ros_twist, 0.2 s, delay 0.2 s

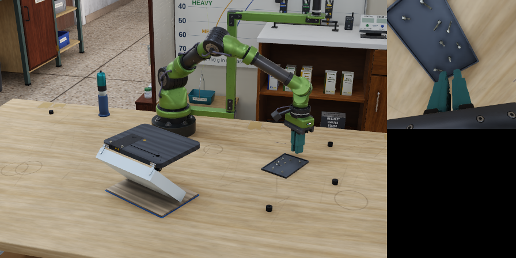R 141 480 44, 0 0 -100, -72 -70 0, 10. Camera 1824 575 840, -88 -24 -40, -26 97 -1

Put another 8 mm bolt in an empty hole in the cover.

twist: {linear: {x: 0.026, y: -0.034, z: -0.047}, angular: {x: 0.00, y: 0.00, z: -0.06}}
gripper: {position: 0.010}
